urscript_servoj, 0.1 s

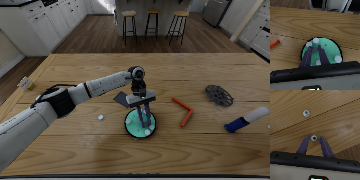R joints 122 123 -122 87 -107 70 0, 230 -709 30, 22 -13 -97, -50 -87 0, 42. L joints 63 5 -77 68 -84 94 -99, 353 -56 35, -53 -20 -82, -35 94 0, 26. Torso joints 341. Base. Head 0 50. Camera 147 0 545, 64 0 -77, 0 -100 0
servoj([2.1267, 2.1477, -2.1356, 1.5250, -1.8589, 1.2180, -0.0054]) # right
rq_move(171) # right
servoj([1.0916, 0.0851, -1.3524, 1.1848, -1.4741, 1.6341, -1.7204]) # left
rq_move(204) # left
set_torso([0.341])
set_base([0.000, 0.000, 0.0000])
set_head([-0.0005, 0.8733])

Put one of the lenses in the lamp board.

rq_move(192) # left
set_base([0.000, 0.000, -0.0002])
